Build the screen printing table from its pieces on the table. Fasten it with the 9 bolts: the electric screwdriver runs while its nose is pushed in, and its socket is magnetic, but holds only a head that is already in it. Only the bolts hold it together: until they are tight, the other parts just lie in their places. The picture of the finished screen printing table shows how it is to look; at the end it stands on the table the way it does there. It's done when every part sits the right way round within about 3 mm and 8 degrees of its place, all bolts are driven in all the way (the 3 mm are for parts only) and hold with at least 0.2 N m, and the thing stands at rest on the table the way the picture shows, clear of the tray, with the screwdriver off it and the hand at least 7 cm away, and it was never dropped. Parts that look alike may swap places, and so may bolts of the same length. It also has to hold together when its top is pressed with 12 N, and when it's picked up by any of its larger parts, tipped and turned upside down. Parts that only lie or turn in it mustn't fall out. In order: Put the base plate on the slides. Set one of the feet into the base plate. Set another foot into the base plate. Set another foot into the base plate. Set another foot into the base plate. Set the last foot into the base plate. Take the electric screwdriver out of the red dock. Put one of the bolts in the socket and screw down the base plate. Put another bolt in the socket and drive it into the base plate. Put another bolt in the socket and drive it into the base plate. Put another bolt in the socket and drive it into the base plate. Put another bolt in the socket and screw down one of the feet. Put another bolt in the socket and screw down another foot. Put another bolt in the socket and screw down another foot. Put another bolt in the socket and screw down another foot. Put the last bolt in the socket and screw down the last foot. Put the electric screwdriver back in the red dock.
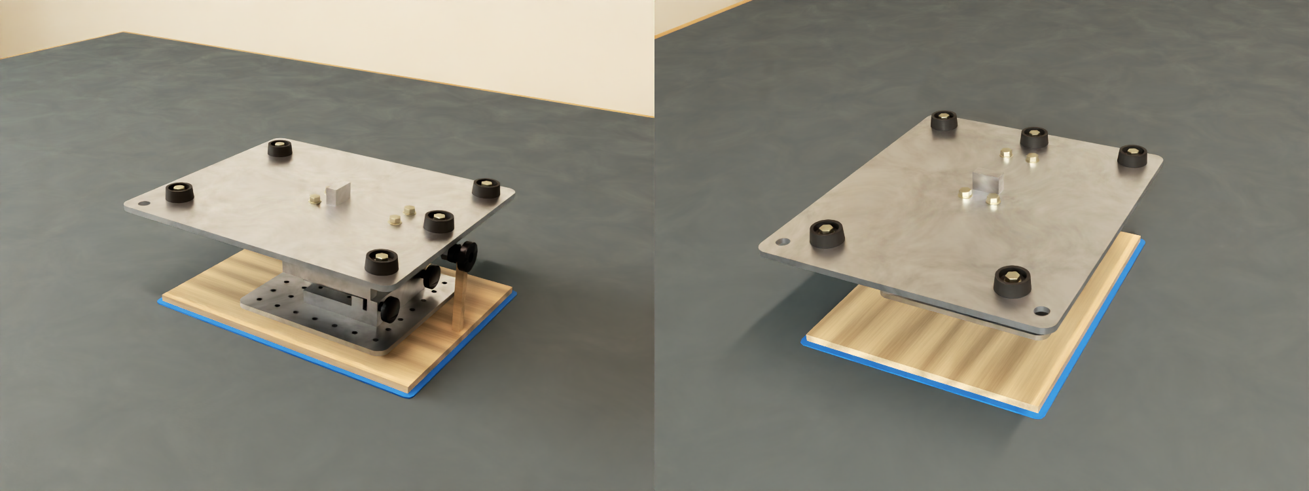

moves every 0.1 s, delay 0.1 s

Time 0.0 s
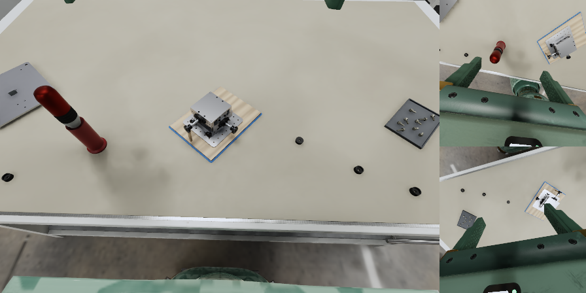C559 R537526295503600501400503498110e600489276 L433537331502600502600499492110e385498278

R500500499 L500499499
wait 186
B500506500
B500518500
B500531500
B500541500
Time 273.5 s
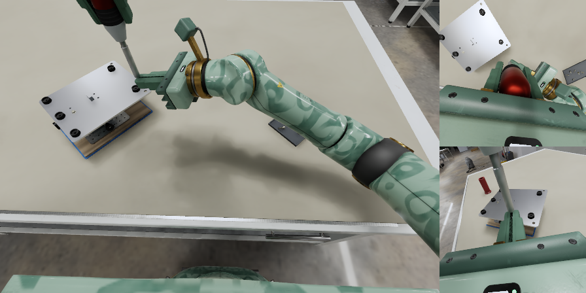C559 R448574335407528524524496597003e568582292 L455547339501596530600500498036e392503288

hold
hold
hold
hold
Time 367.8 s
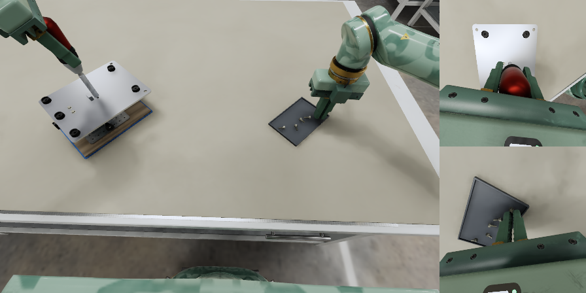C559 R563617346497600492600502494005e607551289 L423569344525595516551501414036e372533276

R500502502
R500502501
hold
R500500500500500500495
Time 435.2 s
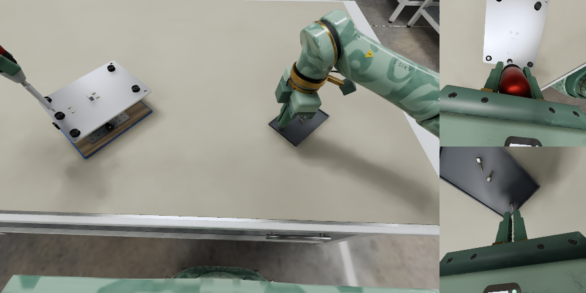C559 R539613336492600502511503401005e599563291 L406562329522595520565501424036e363530257

R499509499 L500506500
R499506499 L500504499
R500503499 L500502499
R502501499 L500500499
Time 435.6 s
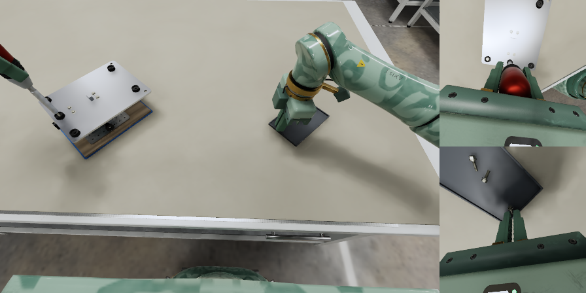C559 R538617335492600502511503401005e598565290 L406566329522595520565501424036e362531256

R503500500 L500499499
R505499500
R507499500
R508499500
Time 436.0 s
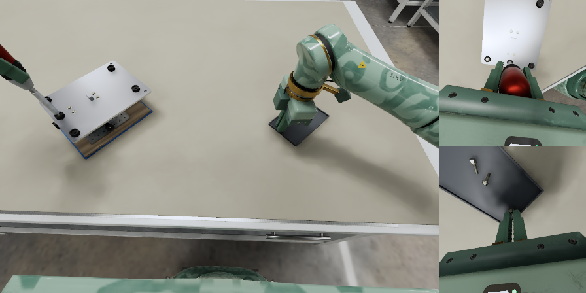C559 R540617335492600502511503401005e599565289 L406566329522595520565501424036e362531256

R507500500
R505500499
R504501499
R503502500
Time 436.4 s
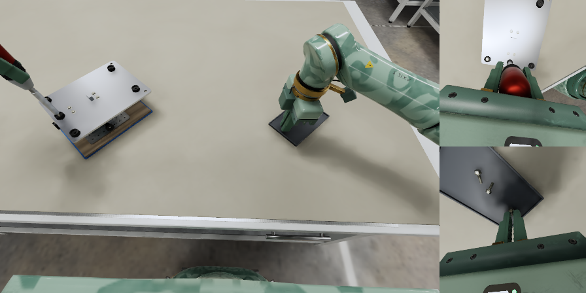C559 R543617336492600502511503401005e601565288 L406566329522595520565501424036e362531256

R501502500
R500501499
R500500499501500500495
hold
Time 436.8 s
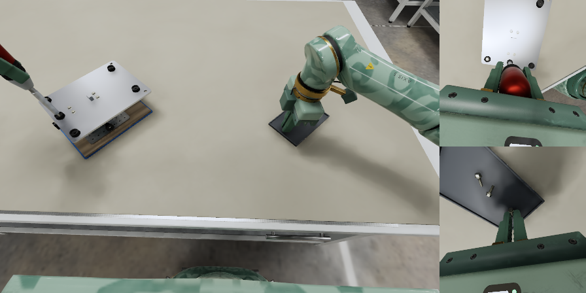C559 R543618336492600502511503401005e601565288 L406566329522595520565501424036e362531256

hold
hold
hold
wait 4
Re503489502 Le501515504
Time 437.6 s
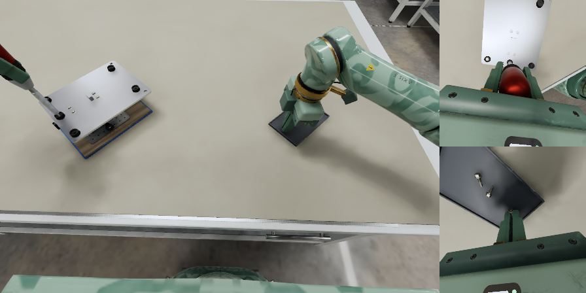C559 R543618336492600503511504401003e601566288 L406566329522595520565501424036e362531256

hold
hold
hold
hold
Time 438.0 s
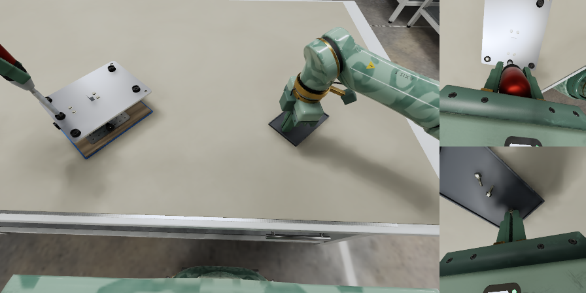C559 R543619336492600503511504401003e602563288 L406567329522595520565501424036e363535257

hold
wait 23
R501495499 L500500499
R501489500 L500503499
R497485500501496502500 L500505499
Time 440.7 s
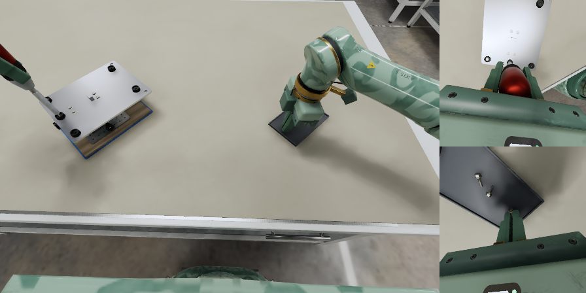C559 R543618336492600503511504401003e602563288 L406567329522595520565501424036e363535257

R491485500502491504500 L500505499
R487488500503487505500 L500506499
R483491501504485506500 L500506499
R482493501505484507500
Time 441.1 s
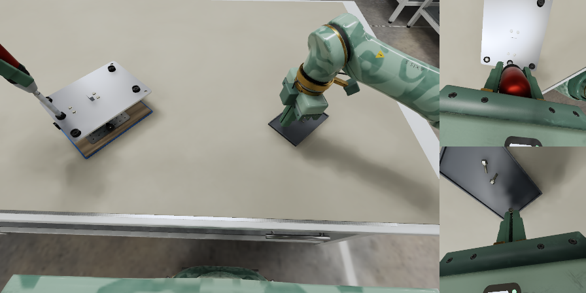C559 R539612337486599504523507403003e602561289 L406569329522595521565501424036e362536257

R481494501505484507500 L500504499
R481494501505484506500
R482494501506485506500
R482493501507485506500 L500504500
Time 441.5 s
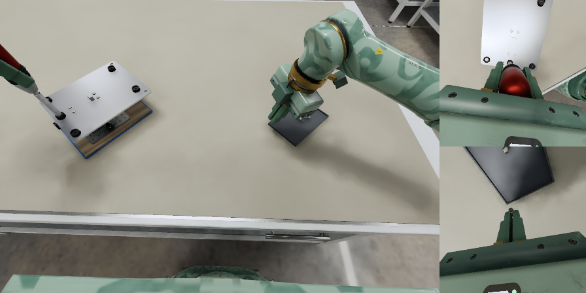C559 R530609338476597506545517412003e600562290 L406569329522595521565502424036e362536257

R482493500507484506500
R481494501507484506500
R481494501508485506500 L500504499
R482493501508485506500
